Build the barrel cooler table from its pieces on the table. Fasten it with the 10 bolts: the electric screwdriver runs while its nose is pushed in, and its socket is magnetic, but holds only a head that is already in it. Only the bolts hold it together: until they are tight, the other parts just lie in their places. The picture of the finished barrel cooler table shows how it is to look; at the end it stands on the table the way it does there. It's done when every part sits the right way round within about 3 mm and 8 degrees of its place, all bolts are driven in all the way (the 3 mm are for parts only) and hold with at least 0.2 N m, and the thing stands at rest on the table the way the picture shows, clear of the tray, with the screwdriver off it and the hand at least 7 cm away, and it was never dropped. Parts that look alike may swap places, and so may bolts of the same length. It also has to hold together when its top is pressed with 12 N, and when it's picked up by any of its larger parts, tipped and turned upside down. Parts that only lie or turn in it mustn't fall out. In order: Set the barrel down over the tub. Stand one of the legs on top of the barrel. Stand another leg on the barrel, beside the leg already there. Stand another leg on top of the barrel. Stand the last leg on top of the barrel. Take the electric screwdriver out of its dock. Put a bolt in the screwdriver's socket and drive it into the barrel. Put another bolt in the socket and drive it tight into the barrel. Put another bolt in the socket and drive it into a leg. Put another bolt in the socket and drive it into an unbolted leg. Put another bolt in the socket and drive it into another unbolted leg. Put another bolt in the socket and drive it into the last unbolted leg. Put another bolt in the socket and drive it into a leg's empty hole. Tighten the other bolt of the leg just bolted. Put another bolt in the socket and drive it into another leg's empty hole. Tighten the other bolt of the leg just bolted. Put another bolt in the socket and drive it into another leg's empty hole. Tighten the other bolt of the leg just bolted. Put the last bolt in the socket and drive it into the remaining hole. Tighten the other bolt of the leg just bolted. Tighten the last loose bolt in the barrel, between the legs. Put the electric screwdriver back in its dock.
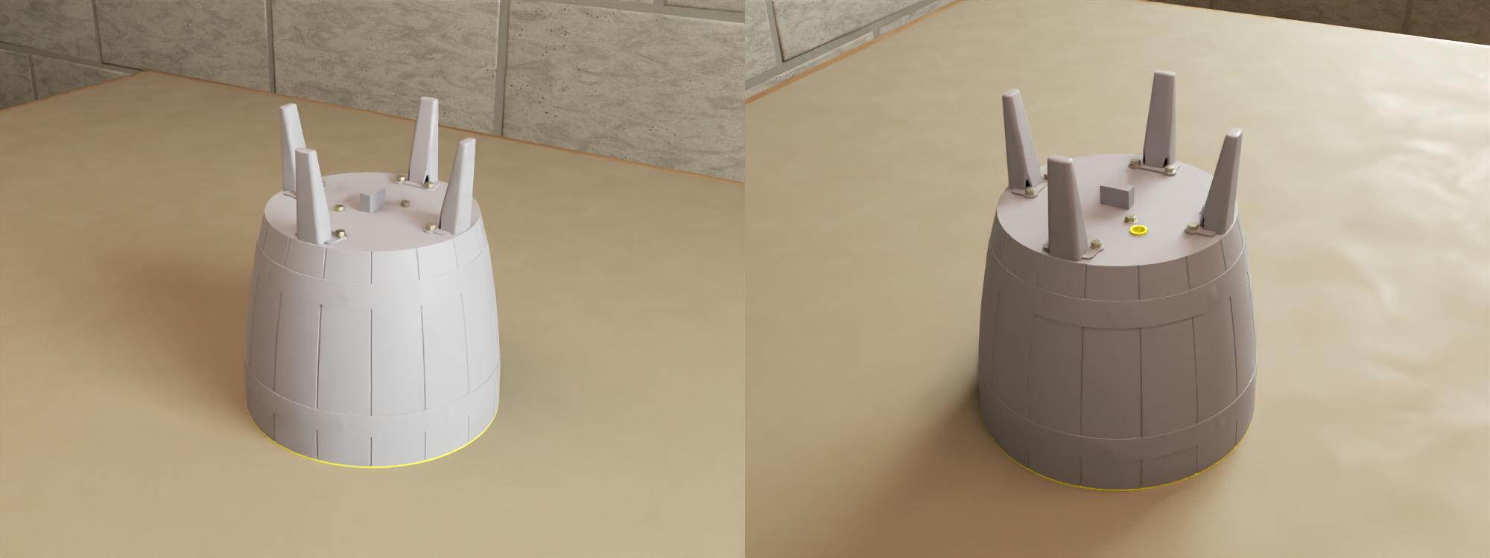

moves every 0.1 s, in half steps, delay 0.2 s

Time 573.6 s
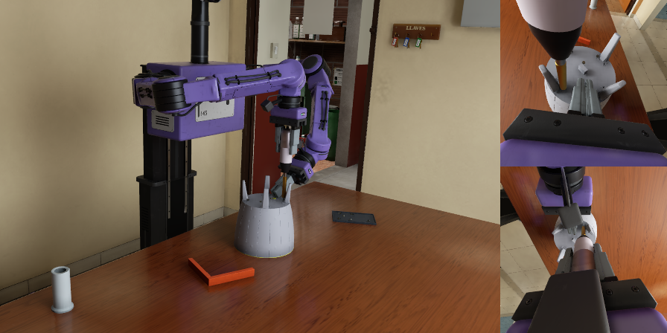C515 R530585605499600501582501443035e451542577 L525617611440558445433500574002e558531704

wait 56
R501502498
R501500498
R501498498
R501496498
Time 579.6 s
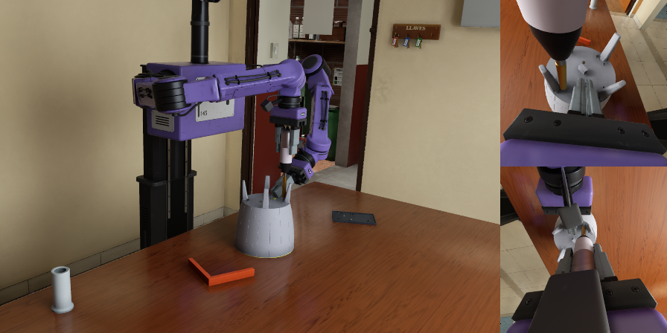C515 R529585605499600501582501443035e451542577 L525617611440558445433500574002e558531704

hold
R502496499
hold
L501506502
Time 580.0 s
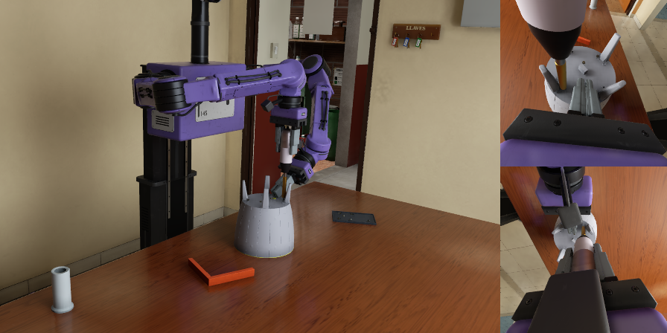C515 R530585605499600501582502443035e452542577 L525617611440558445433500574002e558531704

R500496500
hold
hold
hold
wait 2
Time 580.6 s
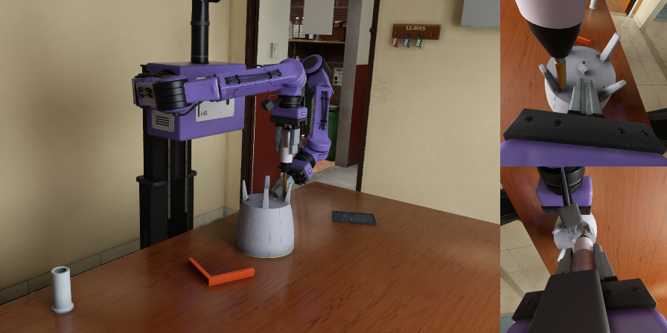C515 R530585605499600501582501443035e452541577 L525617611440558445433500574002e558531704

R502500499
hold
R502502499
R500502500
R500504500
hold
R501500498
R502500499
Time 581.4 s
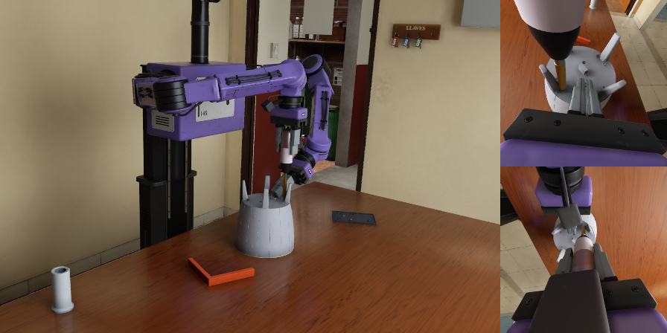C515 R530585605499600501582501443035e452542577 L525617611440558445433500574002e558531704

R502498501
R501498504
R497498505
R495498503
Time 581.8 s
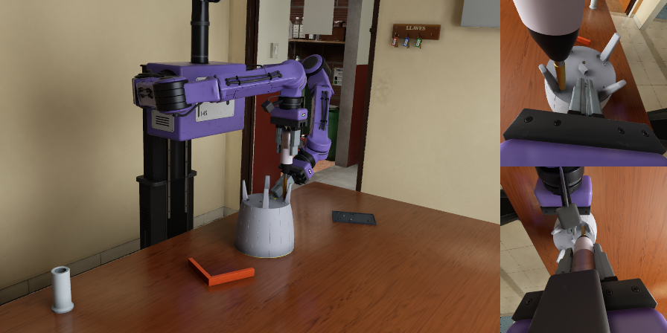C515 R530586605499600501582501443035e452542577 L525617611440558445433500574002e558531704

R494498502
R495496497
R497496495
R500498494
